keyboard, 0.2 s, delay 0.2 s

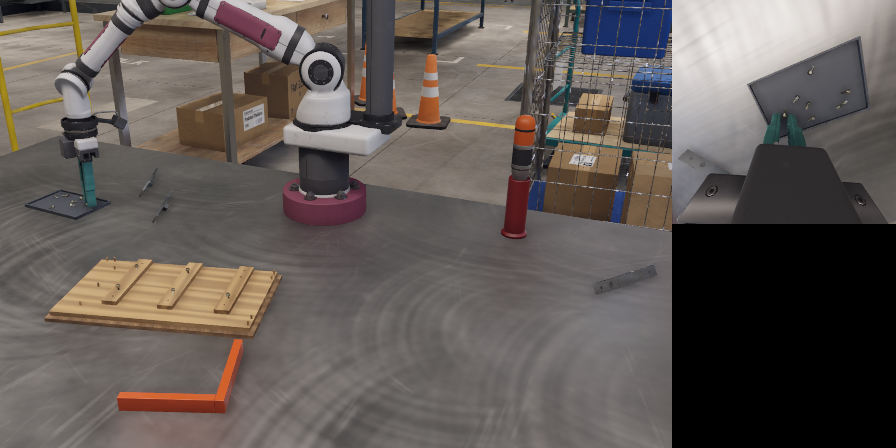R -516 542 1335, -2 100 -2, -57 0 82, 10. Camera 1318, 0 41 91, 100 1 0

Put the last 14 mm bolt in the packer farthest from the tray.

> a11 r17 w7 i1 e8
